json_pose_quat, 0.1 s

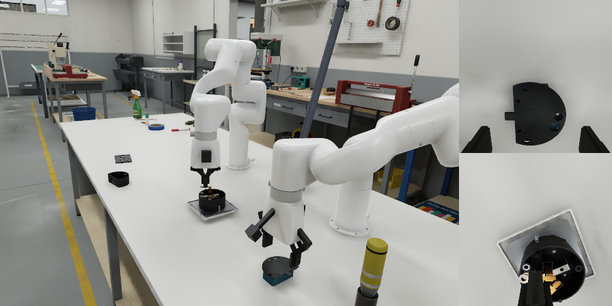R 413 -16 875, 0 0 -100, -90 43 0, 0. L 426 399 838, 0 0 -100, 5 -100 0, 89. Camera 909 894 1305, -52 -80 -30, -84 54 3
{"right": {"position": [0.413, -0.016, 0.875], "rotation": [0.001, 0.535, -0.845, 0.000], "gripper": 0.000}, "left": {"position": [0.426, 0.399, 0.838], "rotation": [0.001, 1.000, 0.023, -0.001], "gripper": 0.089}}

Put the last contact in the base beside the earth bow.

{"right": {"position": [0.413, -0.014, 0.872]}}
